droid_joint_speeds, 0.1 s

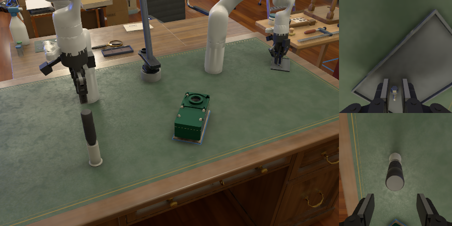R joints -15 16 -7 89 2 75 97, 475 -401 301, 0 0 -100, -100 0 0, 54. L joints -59 37 34 127 -59 35 -43, 155 673 35, 17 1 -99, -4 100 0, 15. Camera 1319 -482 829, -73 32 -60, 40 91 0

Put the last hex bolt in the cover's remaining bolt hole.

[0.00, 0.00, 0.00, 0.00, 0.00, 0.00, 0.00, 0.37, -0.03, 0.04, -0.05, 0.01, -0.08, -0.04, 0.07, 0.83]
